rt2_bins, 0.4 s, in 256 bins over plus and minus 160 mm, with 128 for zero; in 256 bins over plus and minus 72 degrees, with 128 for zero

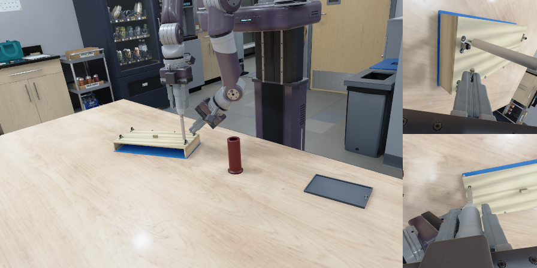R 444 12 192, 2 0 -100, 43 -90 1, 36. L 389 6 81, 28 -69 -67, 25 -62 74, 2. Base. Camera 1031 804 487, -59 -70 -39, -73 67 -10

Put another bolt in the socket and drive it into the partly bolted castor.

0 128 127 127 128 128 128 255 130 120 117 128 128 128 255 128 128 128
